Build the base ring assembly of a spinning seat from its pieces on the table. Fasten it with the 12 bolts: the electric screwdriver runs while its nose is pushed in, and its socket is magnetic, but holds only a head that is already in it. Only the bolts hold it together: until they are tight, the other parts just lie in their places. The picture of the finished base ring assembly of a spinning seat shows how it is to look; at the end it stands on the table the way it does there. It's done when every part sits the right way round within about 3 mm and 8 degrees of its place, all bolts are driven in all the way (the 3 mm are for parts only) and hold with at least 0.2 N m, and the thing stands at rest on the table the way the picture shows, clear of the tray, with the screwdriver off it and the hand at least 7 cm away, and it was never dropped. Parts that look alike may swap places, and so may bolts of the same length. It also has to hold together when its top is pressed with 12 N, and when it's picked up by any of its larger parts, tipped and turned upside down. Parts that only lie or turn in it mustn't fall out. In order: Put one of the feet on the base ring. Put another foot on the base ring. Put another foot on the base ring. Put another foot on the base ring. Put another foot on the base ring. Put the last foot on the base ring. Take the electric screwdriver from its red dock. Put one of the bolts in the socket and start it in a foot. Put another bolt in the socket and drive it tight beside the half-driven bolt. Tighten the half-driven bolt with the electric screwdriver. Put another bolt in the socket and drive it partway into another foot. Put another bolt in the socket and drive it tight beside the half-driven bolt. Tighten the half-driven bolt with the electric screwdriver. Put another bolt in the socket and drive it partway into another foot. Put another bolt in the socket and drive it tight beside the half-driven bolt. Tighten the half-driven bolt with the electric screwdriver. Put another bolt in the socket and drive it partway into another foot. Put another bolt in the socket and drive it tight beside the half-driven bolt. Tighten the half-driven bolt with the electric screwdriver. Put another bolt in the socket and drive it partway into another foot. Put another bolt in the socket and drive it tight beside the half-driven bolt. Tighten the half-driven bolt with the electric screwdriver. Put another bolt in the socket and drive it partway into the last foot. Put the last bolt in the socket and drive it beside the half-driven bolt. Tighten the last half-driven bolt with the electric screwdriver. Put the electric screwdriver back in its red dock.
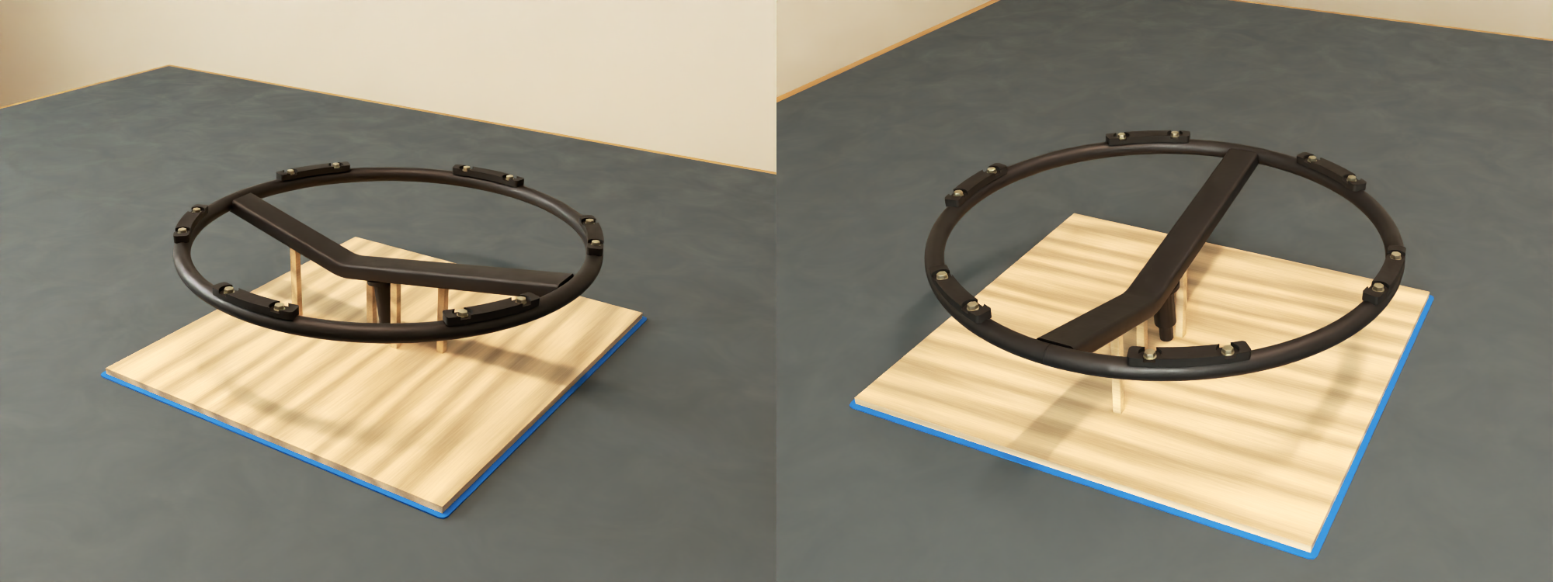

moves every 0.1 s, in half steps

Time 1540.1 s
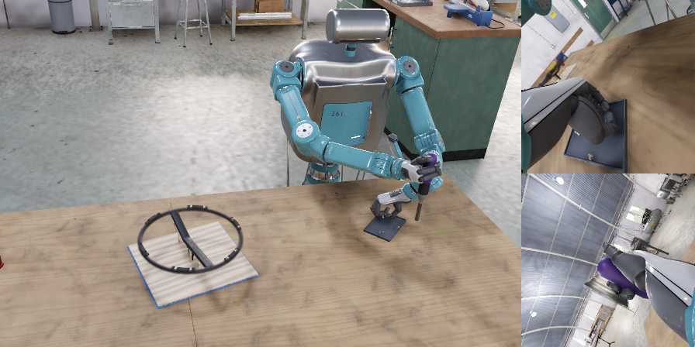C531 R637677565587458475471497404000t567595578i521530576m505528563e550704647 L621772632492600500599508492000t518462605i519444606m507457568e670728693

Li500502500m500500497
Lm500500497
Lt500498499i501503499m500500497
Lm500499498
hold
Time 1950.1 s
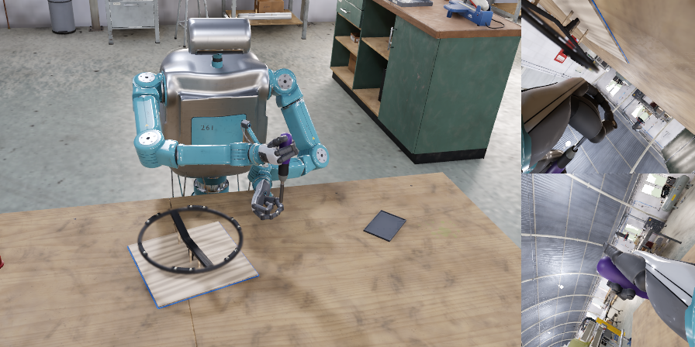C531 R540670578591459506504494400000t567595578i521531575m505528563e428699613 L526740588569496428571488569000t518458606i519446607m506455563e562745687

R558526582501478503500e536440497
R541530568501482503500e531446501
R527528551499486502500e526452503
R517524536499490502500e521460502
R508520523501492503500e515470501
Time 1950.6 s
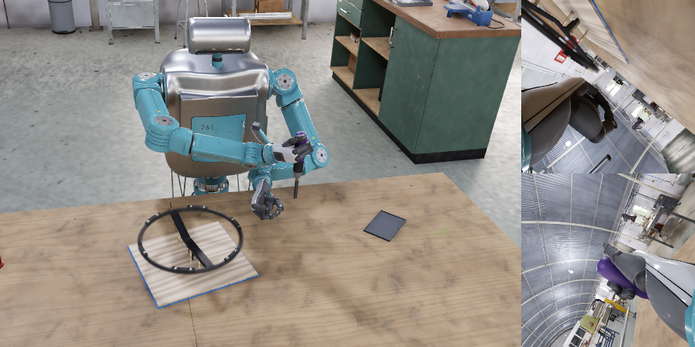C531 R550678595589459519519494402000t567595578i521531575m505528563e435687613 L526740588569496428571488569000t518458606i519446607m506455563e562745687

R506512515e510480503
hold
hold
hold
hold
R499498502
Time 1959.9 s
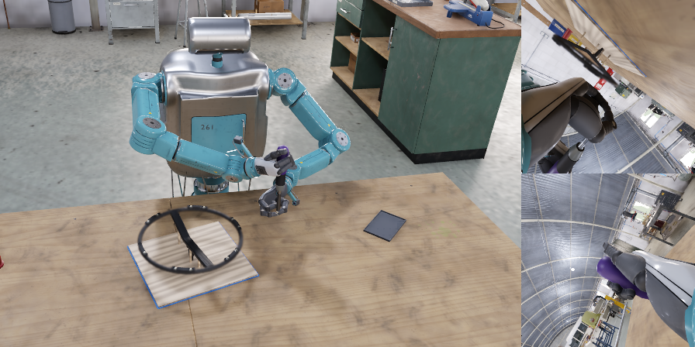C531 R537688593589460522522494403000t567595578i521531575m505528563e425688611 L525740587525493403596488526000t517459606i519446607m506455563e581733695

hold
L500500500
Li500503498
hold
hold
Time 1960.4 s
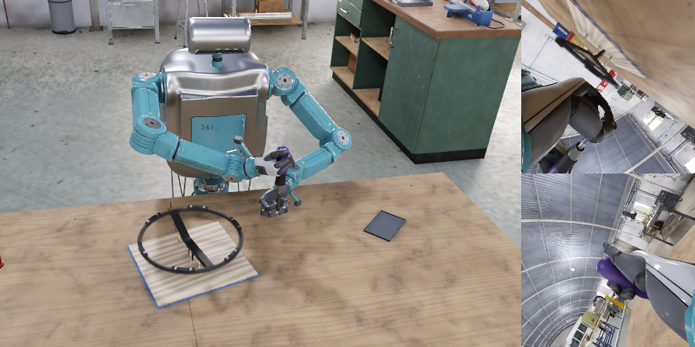C531 R537688593589460522522494403000t567595578i521531575m505528563e425688611 L525740587524493403596488524000t517459606i519446607m506455563e582732695

Lt501497498
hold
hold
hold
hold
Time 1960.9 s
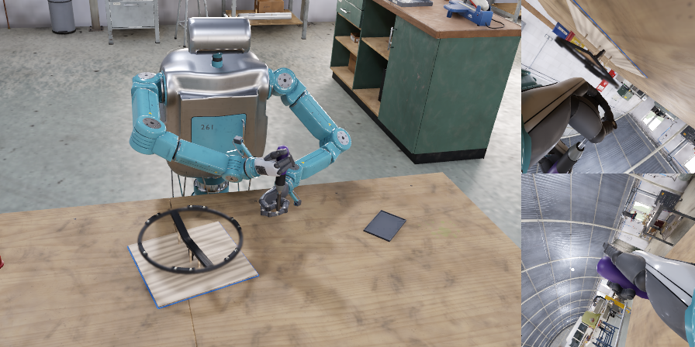C531 R537688593589460522522494403000t567595578i521531575m505528563e425688611 L525740587524493403596488524000t518459606i519446607m506455563e582732695

hold
R500500500
R500502500
R500506500
R502512501
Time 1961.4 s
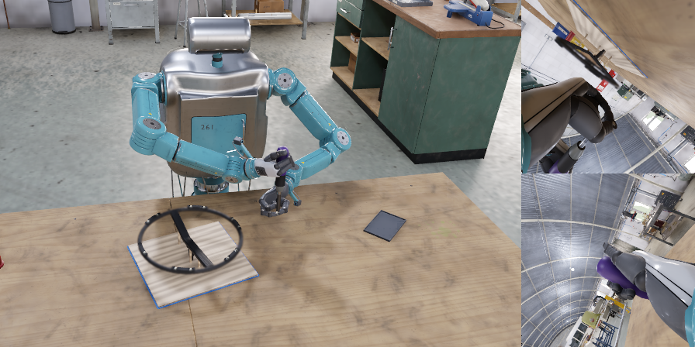C531 R537689593589460522521494403000t567595578i521531575m505528563e425688611 L525740587524493403596488524000t518459606i519446607m506455563e582732695

R502514501e507504499
R504514502
R505514503 L500496500
R504516502
R499512502 Lt499497499
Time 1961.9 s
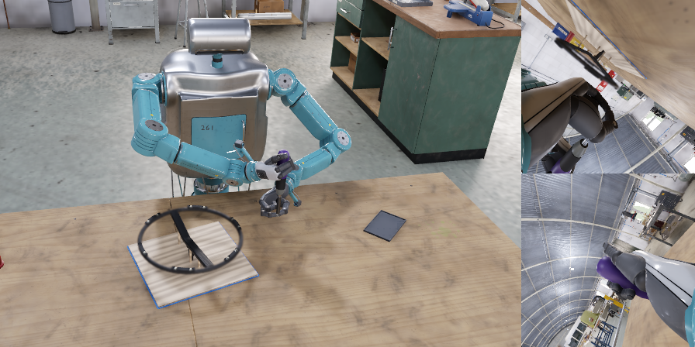C531 R538692593589461522521493403000t567595578i521531575m505527563e426690611 L525741587524494403596488524000t519459606i519446607m506455563e582733695

R497502501 Lm500500501
R497492501 Lt499496498
R497488501
R497488501 L500498500500500500500i500501500
R500484500 L500502500
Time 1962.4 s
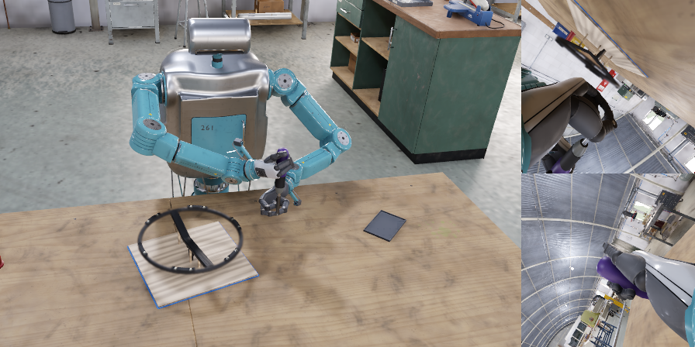C531 R537689593589460523522493403000t567595578i521531575m505528563e425689611 L525740587523493403596488524000t518458605i519447606m506455564e582733695

R500482500e503488499 Lm500500501
R500484500 Li500502500m501500500
R500490500 Li500502499m500500499
R500500500 L500500500
R500502500 Lt500497498
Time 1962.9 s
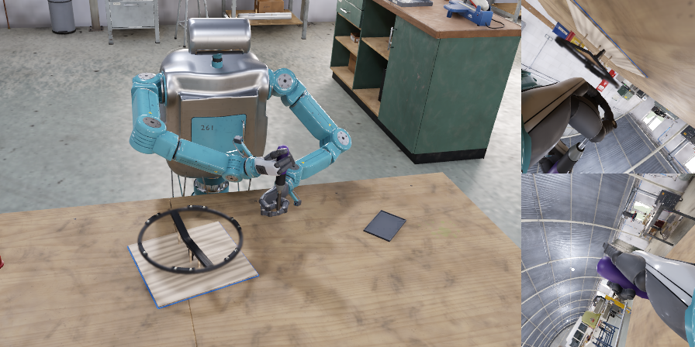C531 R537687593589460522522494403000t567595578i521531575m505528563e425687610 L525740587524493403596488524000t518458606i519448607m506455563e582733695

hold
hold
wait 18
L499500502
L498504504
L497508510
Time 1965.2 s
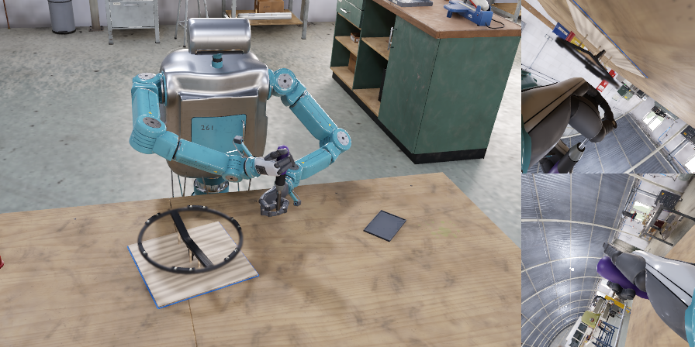C531 R537688593589460522522494403000t567595578i521531575m505528563e425687610 L525740588524493403596488524000t518458606i519448606m506455563e582733695

L496512520
L495512529
L501508532503496504500
L509502525506494510500
L521498516512490516500
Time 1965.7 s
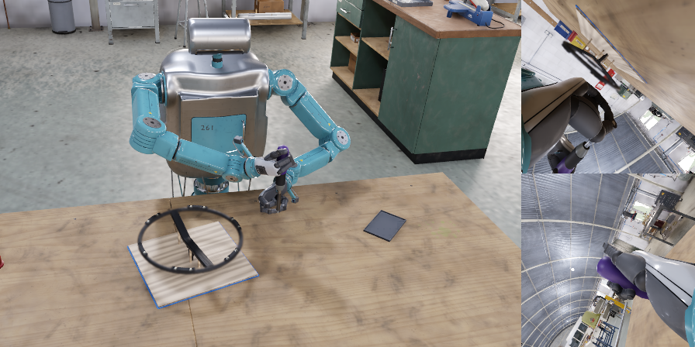C531 R537687593589460522522494403000t567595578i521531575m505528563e425687610 L526742594527498404596492527000t518458606i519448606m506455563e583734701

L532496504515486522500
L539494491520484527500
L542494486521484528500
L542494486521484528500
L537496490522484530500
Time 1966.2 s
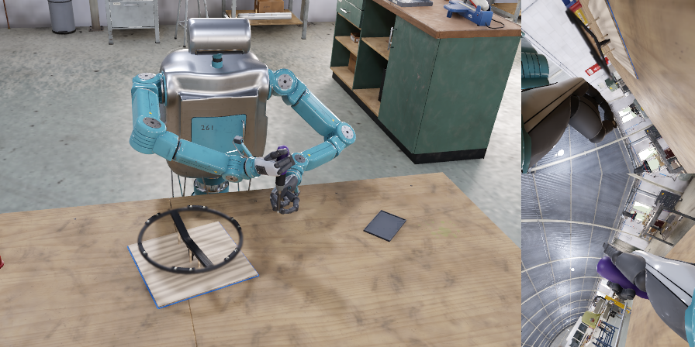C531 R537687593589460522521494403000t567595578i521531575m505528563e425687610 L537742592538523410591509541000t518458606i519448606m506455563e587729701

L533496493522484530500
L530494496523486528500
L525494500523488528500
L520494504525488529500
L518496505525490529500
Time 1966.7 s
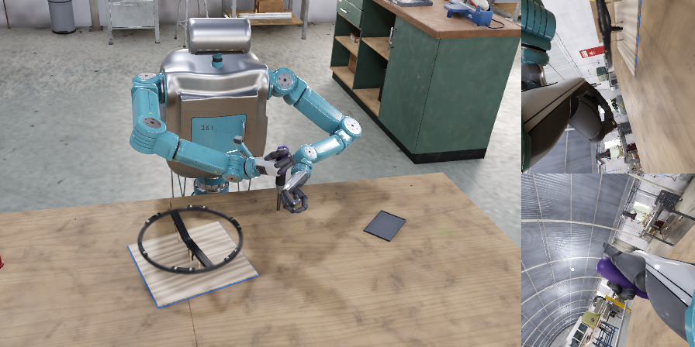C531 R537687593589460522522494403000t567595578i521531575m505528563e425688610 L544742593538552423581522555000t518458606i519448606m506455563e591723699

L512494507525492529500
L509492512526492528500
L504490518528494529500
L500490521528496529500
R500498500499500502500 L497486523528496529500
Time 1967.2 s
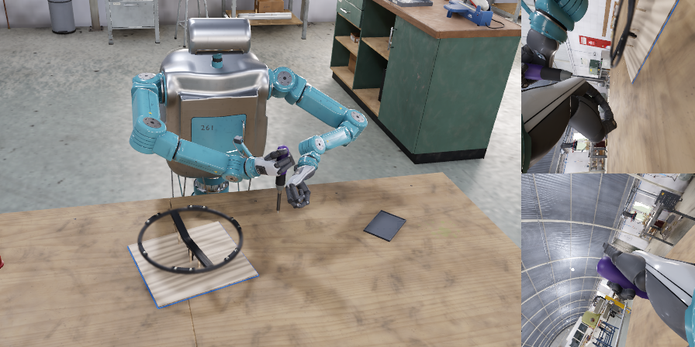C531 R537687593589460522522494403000t567595578i521531575m505528563e425687610 L544741598524577441570528565000t518458606i519448606m506455563e595715698

L493484526528498529500
L488480530528500529500
L484476534528502529500
L480470537529506527500
L475468541529508527500
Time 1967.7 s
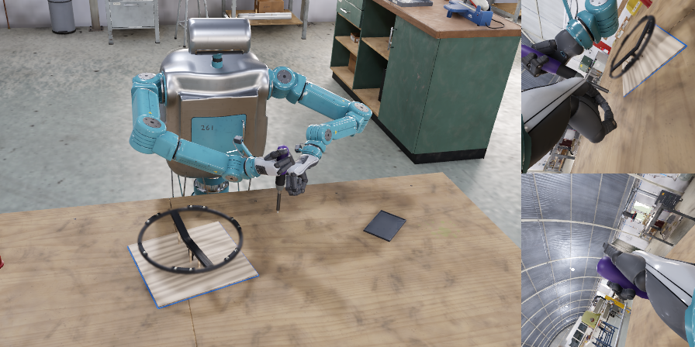C531 R537687593589460522522493403000t567595578i521531575m505528563e425687610 L539735607501593462564528571000t518458606i519448606m506455563e599707698

L476468544527508526500
L478468540524508522500
L482474533520508518500
L488484523514506512500
L494492515508502507500
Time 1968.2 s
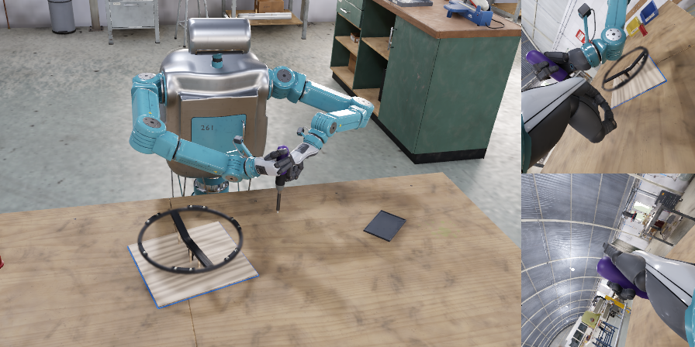C531 R537687592589460522522493403000t567595578i521531575m505528563e425687610 L534729617484597479564526572000t518458606i519448606m506455563e600702700

hold
L499498502502500501500
hold
hold
hold
hold
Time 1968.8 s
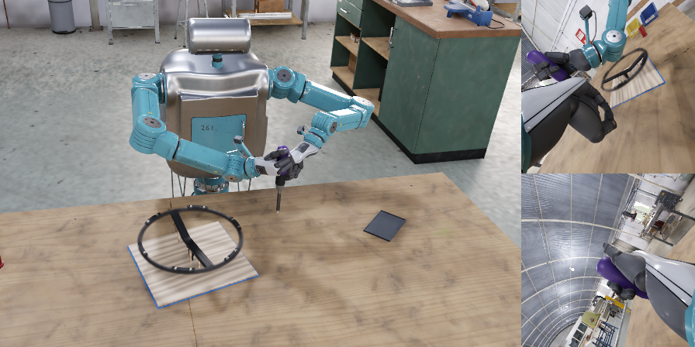C531 R537687593589460522522493403000t567595578i521531575m505528563e425687610 L534728617483597481564526573000t518458606i519448606m506455563e600702700

B499496500
B496487500
R497498501 B492474500
B489461500
B487451500
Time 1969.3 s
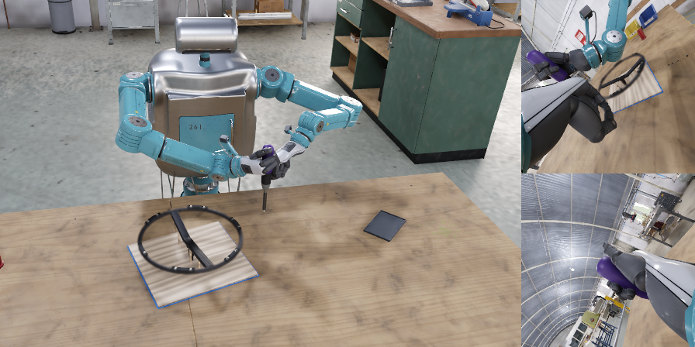C531 R524687593589460522522493403000t567595578i521531575m505528563e414687611 L520728618483597481564526572000t518458606i519448606m506455563e589702700

B485445500
B484443500
B484443500
L500500500 B485446500
B486453500
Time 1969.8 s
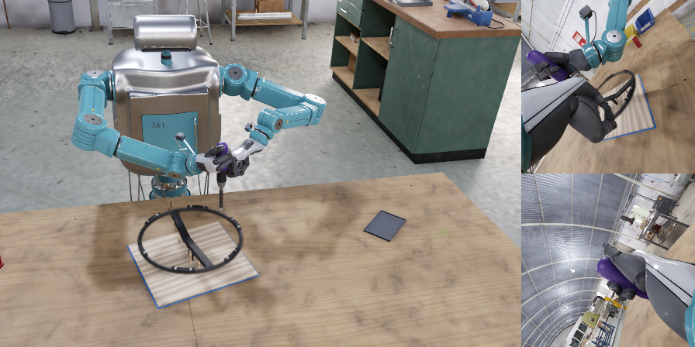C531 R491687594589460522521493403000t567595578i521531575m505528563e381687612 L487728618483597481564526572000t518458606i519448606m506455563e557702701

B489462500
B492474500
B496486500
hold
hold
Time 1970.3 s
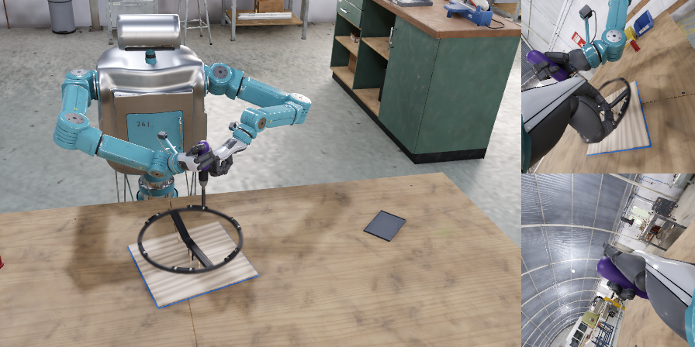C531 R481687594589460522522493403000t567595578i521531575m505528563e368687612 L477728619483597481564526573000t518458606i519448606m506455563e544702701

hold
hold
hold
hold
hold
hold
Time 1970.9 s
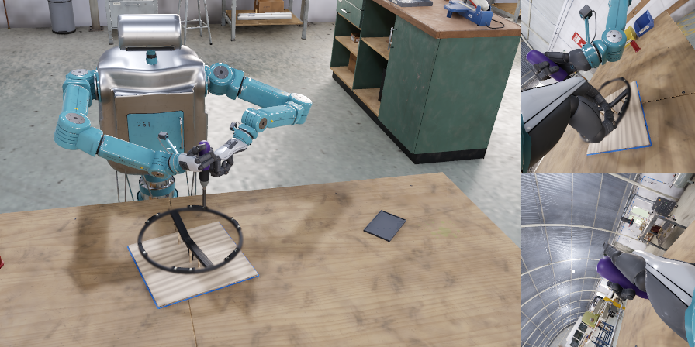C531 R481687594589460522522493403000t567595578i521531575m505528563e368687612 L477728619483597481564526572000t518458606i519448606m506455563e544702701

hold
hold
hold
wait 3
R500496500 L500498500
hold
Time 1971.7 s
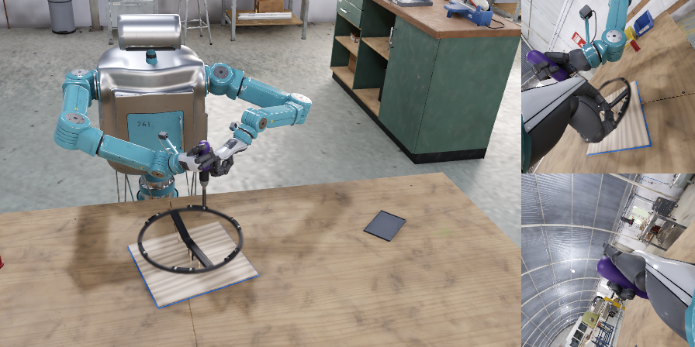C531 R481687594589460522522493403000t567595578i521531575m505528563e368687612 L477728619483597481564526573000t518458606i519448606m506455563e544702701

R499496502e496508491 L500498500e504514493
L499498502e506522489
R501500498e493514483 Le508526486
Re495510484 L500496500e508524486
Le508526486
